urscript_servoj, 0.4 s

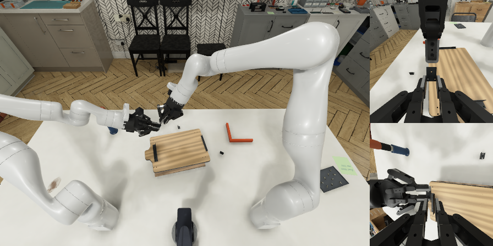R joints 15 32 -30 92 -14 44 -20, 428 90 984, -6 49 -87, 17 -85 -50, 14. L joints -58 60 -69 129 -23 15 111, 420 145 940, 17 -85 -50, -98 -18 -3, 19. Camera -84 -1 1581, 63 -1 -77, -1 -100 0
servoj([0.2633, 0.5637, -0.5269, 1.6007, -0.2406, 0.7680, -0.3421]) # right
rq_move(214) # right
servoj([-1.0114, 1.0396, -1.2093, 2.2571, -0.4094, 0.2641, 1.9341]) # left
rq_move(197) # left

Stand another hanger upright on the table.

servoj([0.2687, 0.5687, -0.5253, 1.5997, -0.2391, 0.7627, -0.3445]) # right
servoj([-1.0107, 1.0390, -1.2094, 2.2587, -0.4098, 0.2603, 1.9332]) # left
rq_move(255) # left
